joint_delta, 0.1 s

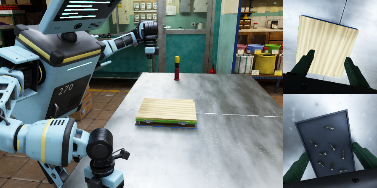R joints 102 57 -85 88 -99 80 -53, 540 -385 13, 0 0 -100, 99 -10 0, 96. L joints 147 66 -96 123 -70 100 -105, 398 302 267, 0 0 -100, -28 96 0, 66. Torso joints 371. Base. Camera 885 -832 563, -41 85 -34, 90 43 -3

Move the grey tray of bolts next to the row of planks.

R503502502504501505501490 L500501500501500500500500 B500500500
